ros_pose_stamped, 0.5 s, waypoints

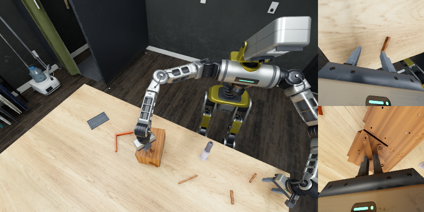R 509 -469 148, 0 1 -100, -76 65 1, 13. L 505 229 47, -18 -30 -94, -50 -79 35, 56. Base. Camera 837 -275 1000, -59 -19 -78, -26 96 -3
right_pose: {position: {x: 0.5093, y: -0.4693, z: 0.1481}, orientation: {x: -0.418, y: 0.908, z: 0.005, w: 0.003}}
right_gripper: {position: 0.0133}
left_pose: {position: {x: 0.5052, y: 0.2292, z: 0.0468}, orientation: {x: 0.945, y: -0.273, z: -0.048, w: 0.170}}
left_gripper: {position: 0.0559}
base: {forward: 0.0000, left: 0.0000, turn_left: 0.000}

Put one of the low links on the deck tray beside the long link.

right_pose: {position: {x: 0.5098, y: -0.4697, z: 0.1431}, orientation: {x: -0.418, y: 0.908, z: 0.005, w: 0.004}}
right_gripper: {position: 0.0000}
left_pose: {position: {x: 0.5052, y: 0.2292, z: 0.0467}, orientation: {x: 0.945, y: -0.274, z: -0.048, w: 0.170}}
